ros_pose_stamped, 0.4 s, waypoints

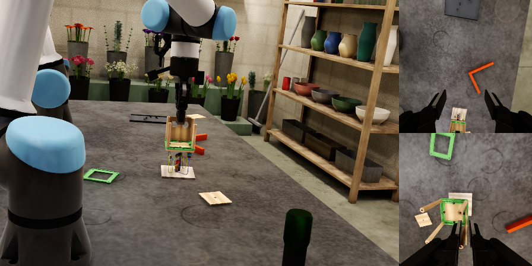R 394 19 152, -2 -14 -99, 18 97 -14, 14. L 430 281 251, 0 1 -100, 100 -1 0, 69. Camera 67 -1169 439, 30 92 -26, 95 -28 10
right_pose: {position: {x: 0.3945, y: 0.0193, z: 0.1520}, orientation: {x: -0.089, y: -0.993, z: 0.071, w: 0.003}}
right_gripper: {position: 0.0140}
left_pose: {position: {x: 0.4299, y: 0.2813, z: 0.2512}, orientation: {x: -0.709, y: -0.705, z: -0.003, w: 0.001}}
left_gripper: {position: 0.0685}

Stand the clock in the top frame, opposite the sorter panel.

right_pose: {position: {x: 0.3957, y: 0.0183, z: 0.1768}, orientation: {x: -0.074, y: -0.995, z: 0.070, w: 0.003}}
right_gripper: {position: 0.0145}
